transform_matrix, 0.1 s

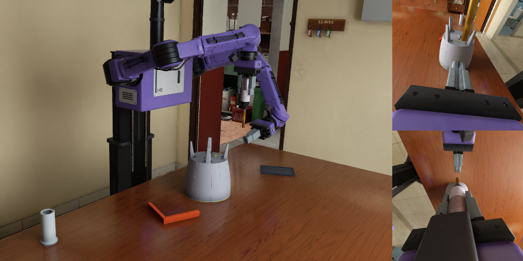R 499 36 378, 0 0 -100, 100 2 0, 36. L 506 64 179, -17 -93 -34, -98 19 -1, 2. Base. Camera 1288 -1297 619, -59 77 -26, 79 62 4
right matrix: -0.022 1.000 0.001 0.499 1.000 0.022 -0.004 0.036 -0.004 0.001 -1.000 0.378; gripper: 0.036
left matrix: -0.073 -0.983 -0.171 0.506 -0.330 0.185 -0.926 0.064 0.941 -0.012 -0.338 0.179; gripper: 0.002
base: 0.000 0.000 0.000

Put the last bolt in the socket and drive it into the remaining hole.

right matrix: -0.022 1.000 0.001 0.499 1.000 0.022 -0.003 0.036 -0.003 0.001 -1.000 0.379; gripper: 0.025
left matrix: -0.055 -0.985 -0.165 0.502 -0.325 0.174 -0.930 0.045 0.944 0.002 -0.329 0.190; gripper: 0.005
